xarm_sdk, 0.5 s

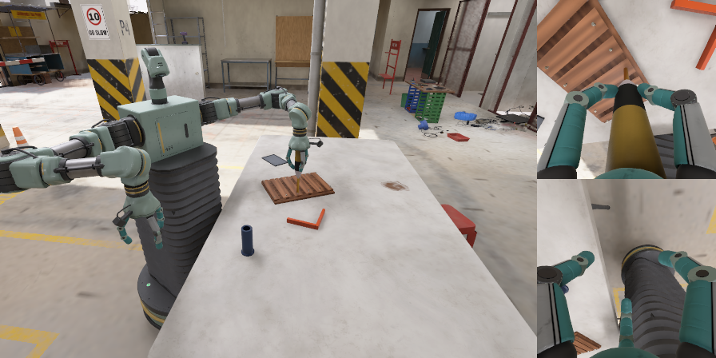R 411 -340 169, -1 0 -100, -100 7 1, 96, tips 0 -56 147, 48 28 147, -49 28 147. L 485 355 158, 4 -2 -100, 80 -60 5, 30, tips 0 25 146, 18 -11 146, -20 -12 146. Base. Camera 1095 -630 702, -55 69 -47, 78 62 0
right.set_servo_cartesian([410.9, -339.7, 169.2, 179.6, 0.1, -94.2])
right.set_gripper_position(573)
right.move_thumb(0.0, -55.9, 146.6)
right.move_index(48.4, 27.6, 146.8)
right.move_middle(-48.7, 27.7, 146.8)
left.set_servo_cartesian([485.3, 354.9, 158.2, 177.4, -0.7, 52.8])
left.set_gripper_position(179)
left.move_thumb(0.0, 24.8, 145.5)
left.move_index(17.7, -10.9, 145.9)
left.move_middle(-19.8, -11.9, 145.9)
base.move(0.0, 0.0, 0.0)

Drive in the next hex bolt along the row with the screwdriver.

right.set_servo_cartesian([410.8, -339.9, 169.1, 179.6, 0.3, -94.2])
right.set_gripper_position(574)
right.move_thumb(0.0, -56.1, 146.6)
right.move_index(48.7, 27.7, 146.8)
right.move_middle(-49.0, 27.9, 146.8)
left.set_servo_cartesian([485.6, 355.0, 146.1, 177.4, -0.5, 52.8])
left.set_gripper_position(91)
left.move_thumb(0.0, -7.1, 126.8)
left.move_index(-20.1, 10.2, 114.0)
left.move_middle(17.7, 11.0, 114.9)
base.move(0.0, 0.1, 0.0)
